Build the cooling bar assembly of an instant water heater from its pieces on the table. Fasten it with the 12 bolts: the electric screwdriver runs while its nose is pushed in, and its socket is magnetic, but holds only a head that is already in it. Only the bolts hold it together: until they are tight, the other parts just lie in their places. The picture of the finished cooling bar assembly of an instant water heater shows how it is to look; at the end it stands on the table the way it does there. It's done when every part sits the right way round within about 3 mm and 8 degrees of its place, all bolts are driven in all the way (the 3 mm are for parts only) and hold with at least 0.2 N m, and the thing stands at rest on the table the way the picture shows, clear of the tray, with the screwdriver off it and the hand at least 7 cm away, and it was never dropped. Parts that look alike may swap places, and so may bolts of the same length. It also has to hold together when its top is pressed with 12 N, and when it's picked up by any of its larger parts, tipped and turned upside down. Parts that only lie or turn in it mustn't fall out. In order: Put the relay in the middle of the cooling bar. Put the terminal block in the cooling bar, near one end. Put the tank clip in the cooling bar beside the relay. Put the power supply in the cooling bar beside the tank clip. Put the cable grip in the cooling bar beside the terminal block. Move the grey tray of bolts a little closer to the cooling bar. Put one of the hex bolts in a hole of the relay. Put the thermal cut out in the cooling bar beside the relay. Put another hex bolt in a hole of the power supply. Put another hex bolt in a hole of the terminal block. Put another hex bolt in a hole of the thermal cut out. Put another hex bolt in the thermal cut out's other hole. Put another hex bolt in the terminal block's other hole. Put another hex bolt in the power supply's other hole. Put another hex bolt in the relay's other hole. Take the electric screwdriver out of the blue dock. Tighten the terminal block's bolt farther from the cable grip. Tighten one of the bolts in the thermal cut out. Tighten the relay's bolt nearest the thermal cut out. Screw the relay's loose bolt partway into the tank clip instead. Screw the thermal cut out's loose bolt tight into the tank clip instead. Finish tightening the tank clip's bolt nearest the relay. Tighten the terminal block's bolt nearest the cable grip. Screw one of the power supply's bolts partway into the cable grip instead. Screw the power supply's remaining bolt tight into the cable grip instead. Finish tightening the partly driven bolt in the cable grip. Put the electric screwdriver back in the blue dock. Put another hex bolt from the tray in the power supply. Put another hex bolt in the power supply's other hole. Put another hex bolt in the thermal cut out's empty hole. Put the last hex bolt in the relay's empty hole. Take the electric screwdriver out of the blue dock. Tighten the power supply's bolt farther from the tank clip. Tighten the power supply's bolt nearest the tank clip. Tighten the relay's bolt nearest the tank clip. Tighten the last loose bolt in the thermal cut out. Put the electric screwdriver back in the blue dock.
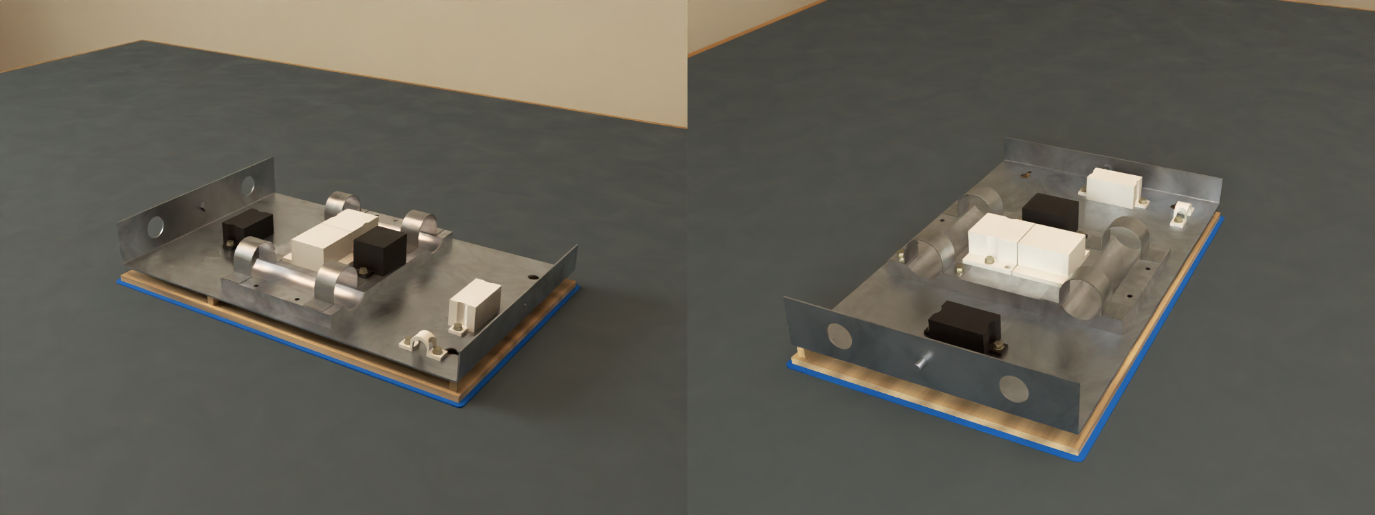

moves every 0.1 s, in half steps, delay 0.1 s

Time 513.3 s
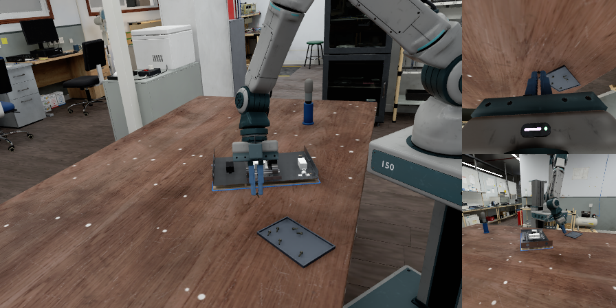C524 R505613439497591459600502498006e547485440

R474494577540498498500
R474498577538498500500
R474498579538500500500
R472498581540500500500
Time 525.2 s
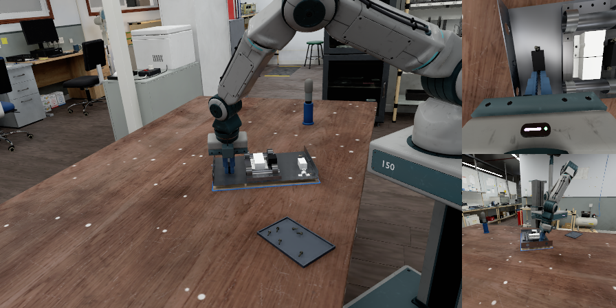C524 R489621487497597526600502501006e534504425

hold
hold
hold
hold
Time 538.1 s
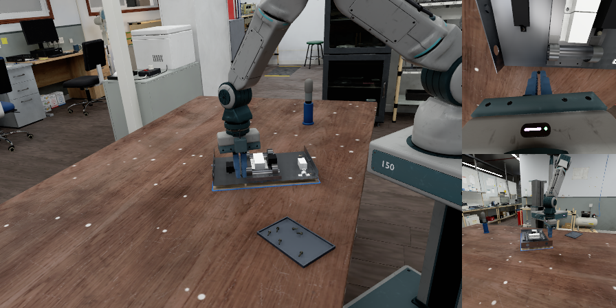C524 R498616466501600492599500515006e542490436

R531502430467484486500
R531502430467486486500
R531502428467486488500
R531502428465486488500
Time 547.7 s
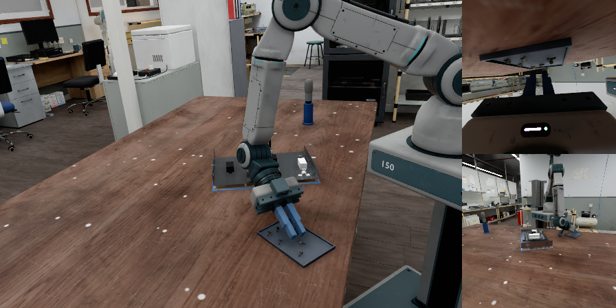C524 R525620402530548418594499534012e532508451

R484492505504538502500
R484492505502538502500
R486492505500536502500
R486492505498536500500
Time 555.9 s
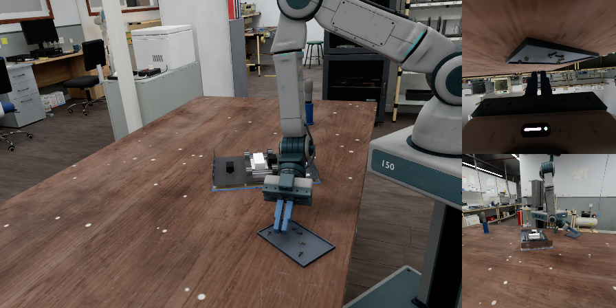C524 R516619405471547417594500467006e538504466

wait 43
R502492506504500498500
R507478514508498498500
R511474527516496497500
R516482543526494495500
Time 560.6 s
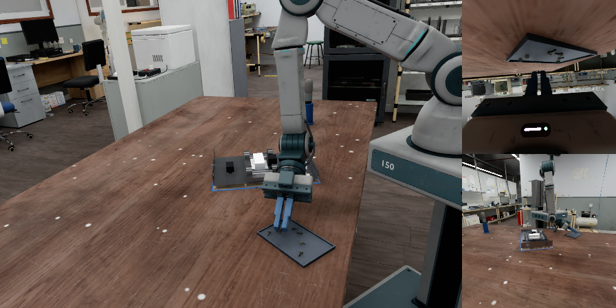C524 R516617406471549418594500467006e540501465

R521492557534494492500
R523496563536492490500
R525496565538492490500
R527496567538492494500
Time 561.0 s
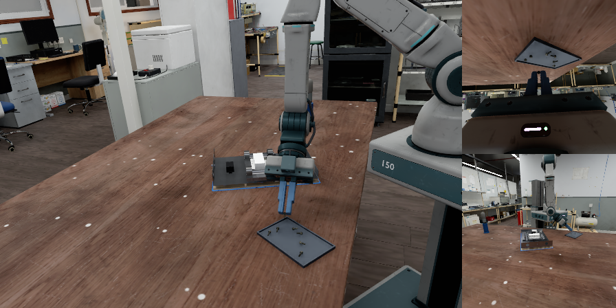C524 R521614417478567429596502472006e547488460

R529496567538492496500
R527496569538494496500
R525496567538494496500
R525496567538492496500
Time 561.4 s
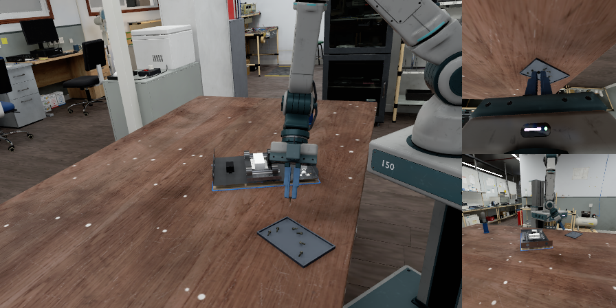C524 R526613431483585449597506478006e555478454

R523498567538492496500
R523498567540492494500
R523498567540492494500
R523498569538492494500
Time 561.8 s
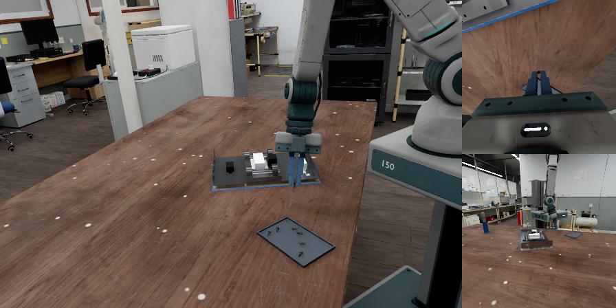C524 R531613446488596474599508485006e561472447

R527500573538492494500
R530498575538492494500
R534498576538492494500
R536498584538492496500
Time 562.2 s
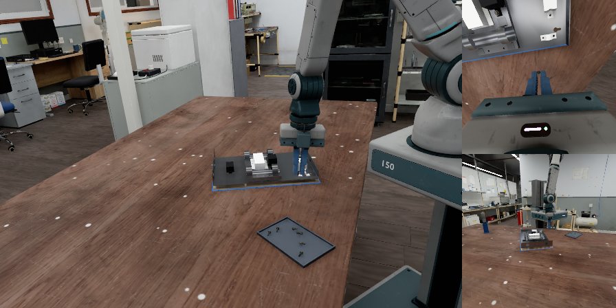C524 R537612461492600500599508493006e562471440

R534502580532494498500
R527508569524496499500
R518516549518496499500
R509524530512498499500
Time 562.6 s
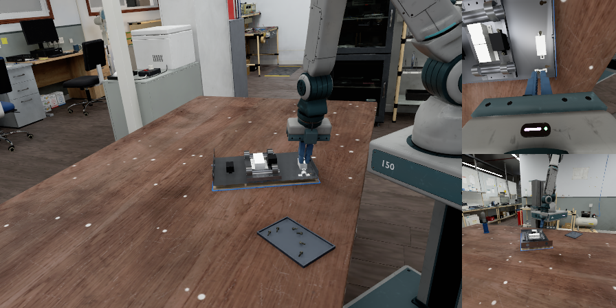C524 R543612477493597522600507499006e562471443

R505526516
R502524508502500500500
R500516504
hold
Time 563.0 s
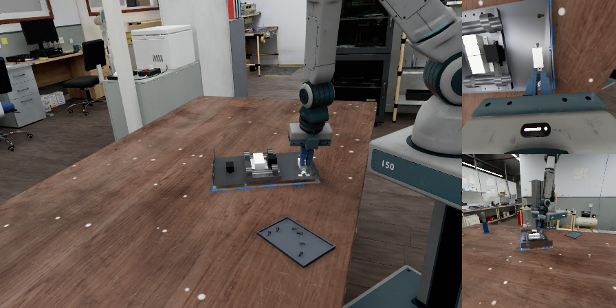C524 R545617482493596527600507501006e559475452

R500502500
hold
hold
hold
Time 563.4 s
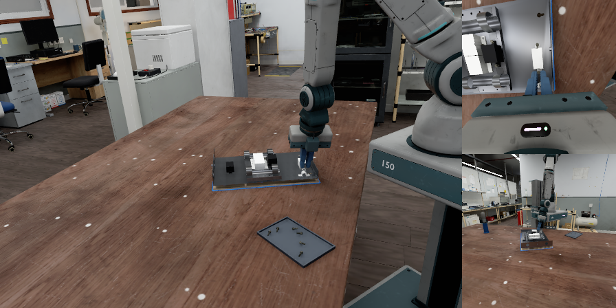C524 R545618482493596527600507501006e558475454

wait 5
R500504502
R500508504
R500510504
R500508500
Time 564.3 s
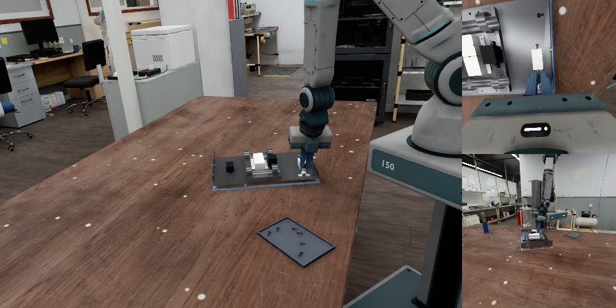C524 R545619483493596527600507501006e558476455

R500506500
hold
R500502502
R498502500
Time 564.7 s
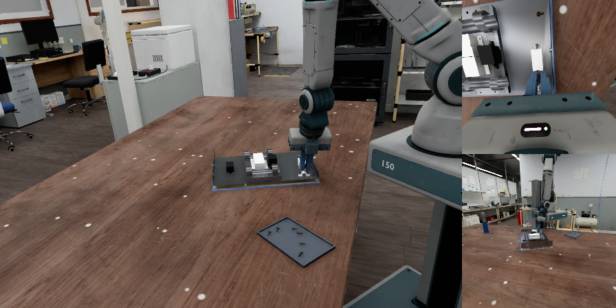C524 R545620483493596527600507501006e557477456

hold
hold
R500502500
R500504500
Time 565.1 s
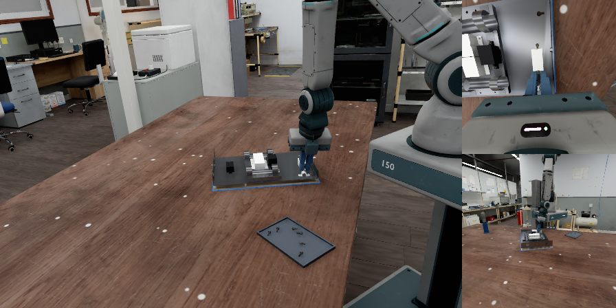C524 R544621483493596527600507501006e557477456

R500506500
hold
R500504500
R500504500
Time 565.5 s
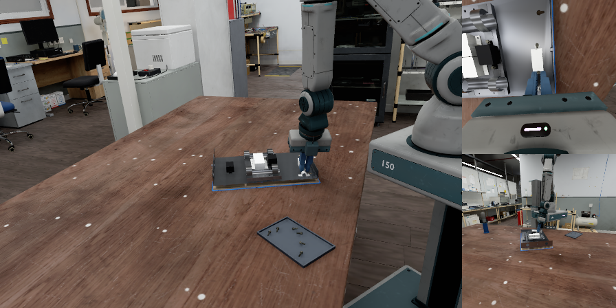C524 R544622483493596527600507501006e556478457

hold
R502504502
hold
R500504502
R498504500
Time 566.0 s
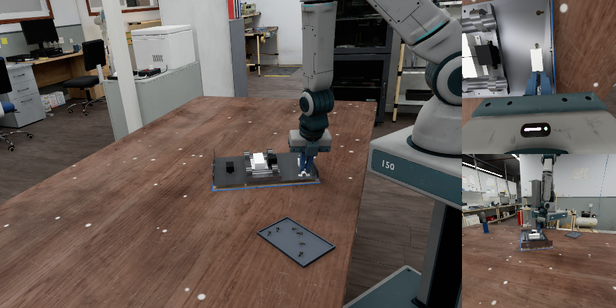C524 R545622483493596527600507501006e556478458

R496504498
hold
R500504498
R502504498
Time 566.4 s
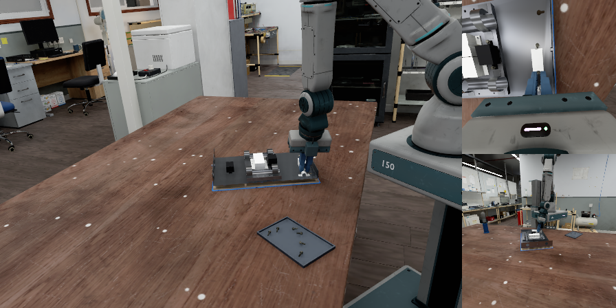C524 R544622483493596528600507501006e556479457

hold
R504502500
hold
R500502502
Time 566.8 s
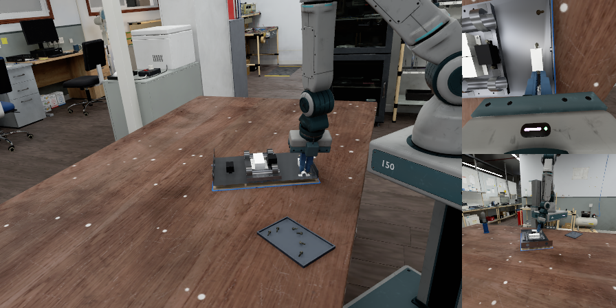C524 R545622482493596528600507501006e556478458

R498502500
hold
hold
hold
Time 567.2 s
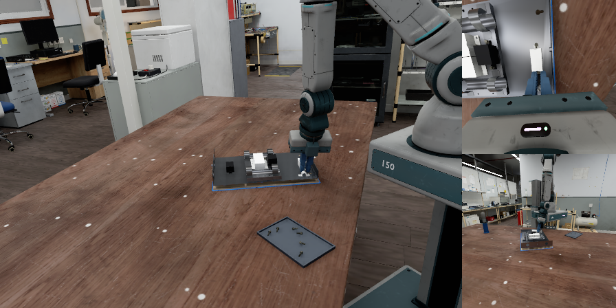C524 R545622483493596527600507501006e556479458

hold
hold
hold
R498500500
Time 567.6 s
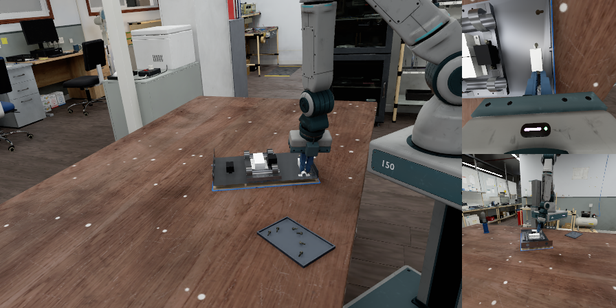C524 R545622483493596527600507501006e556479458

R498498500
hold
R498498500
hold
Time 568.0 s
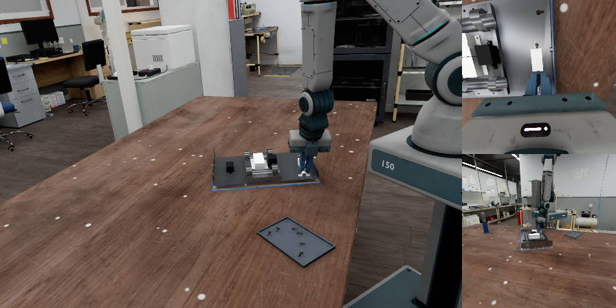C524 R544622483493596527600507501006e556478458

R500500500
R500502500
R500504500
hold
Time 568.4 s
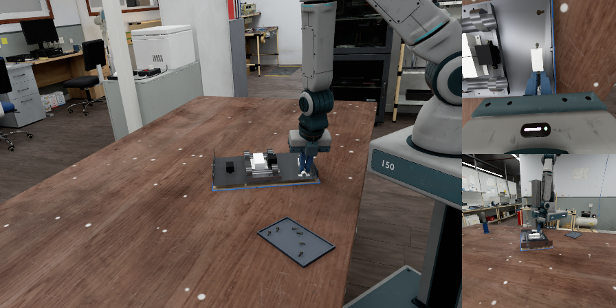C524 R544622483493596527600507501006e556478458

R502502502
hold
R500502502
R498502500
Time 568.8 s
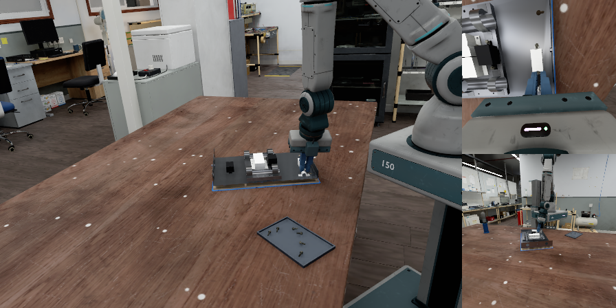C524 R545622483493596527600507501006e556478458

R496502500
hold
R498502498
hold
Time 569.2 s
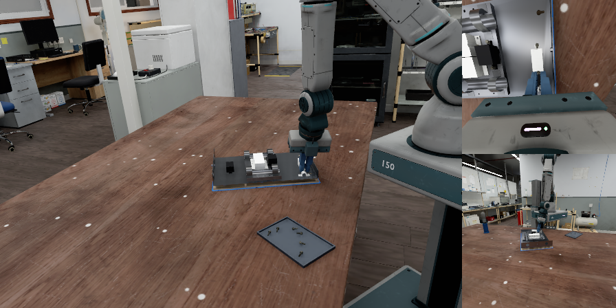C524 R544622483493596527600507501006e556479457

R500502496
R502502498
R502502500
R502502502
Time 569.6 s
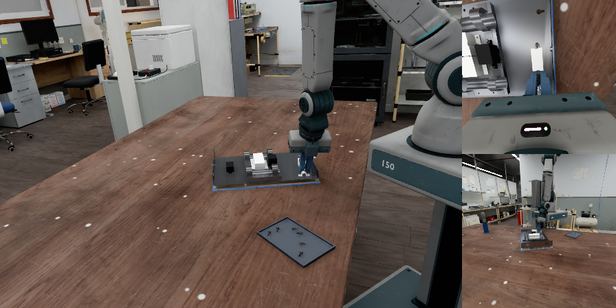C524 R544622482493596528600507501006e556479457

R502502504
R500502502
R498502500
hold
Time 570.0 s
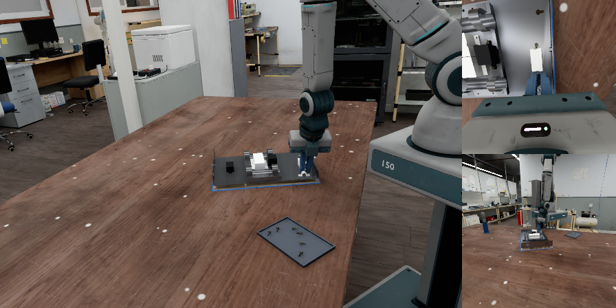C524 R545622483493596527600507501006e556479458

hold
hold
hold
hold
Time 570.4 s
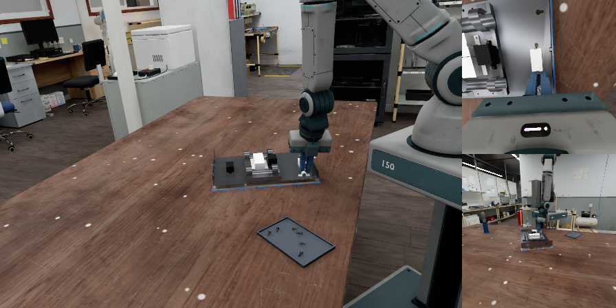C524 R545622483493596527600507501006e556479458

hold
hold
hold
hold
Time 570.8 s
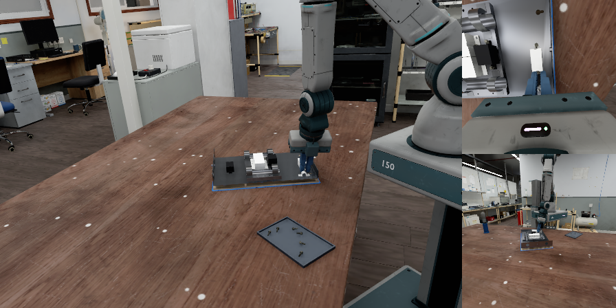C524 R545622483493596527600507501006e556479458

hold
hold
hold
hold
